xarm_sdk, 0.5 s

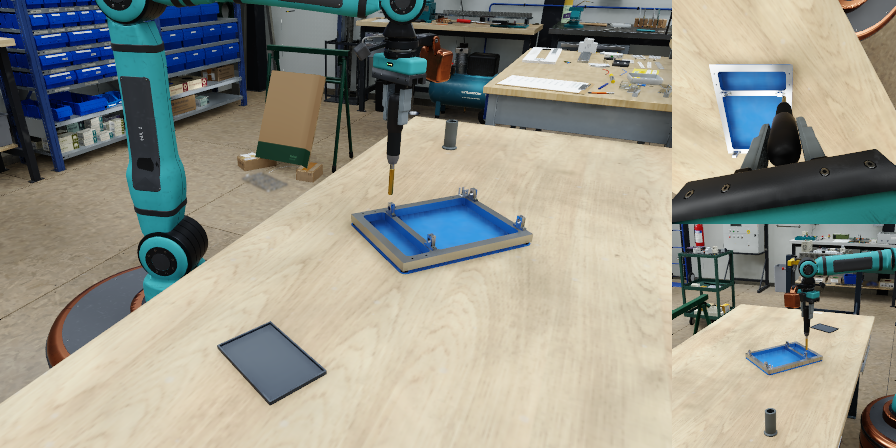R 592 97 244, -1 -1 -100, -82 57 0, 35. Base. Camera 826 -944 518, -30 85 -44, 94 33 0
arm.set_servo_cartesian([592.0, 97.1, 244.2, 179.8, -0.9, -124.5])
arm.set_gripper_position(269)
base.move(0.0, 0.0, 0.0)

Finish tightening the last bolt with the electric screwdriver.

arm.set_servo_cartesian([589.0, 96.7, 231.0, 179.8, -0.9, -124.5])
arm.set_gripper_position(0)
base.move(-0.1, 0.0, 0.0)
